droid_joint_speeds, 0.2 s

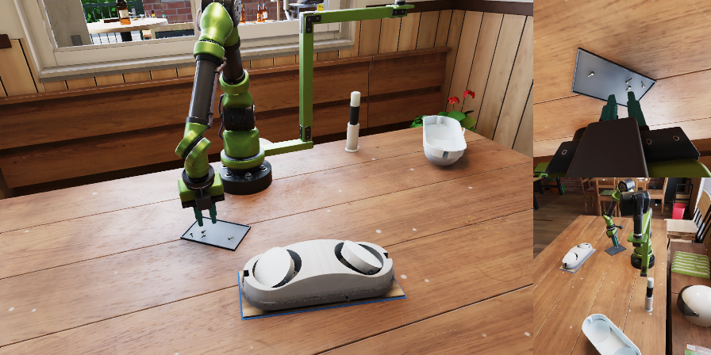R joints 17 19 -14 127 -16 56 -42, 227 -150 50, -25 4 -97, -5 -100 -3, 21. Camera 967 -203 556, -84 24 -49, 30 95 -5

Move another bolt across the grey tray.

[0.05, -0.06, 0.07, 0.23, -0.31, -0.43, -0.58, 0.78]
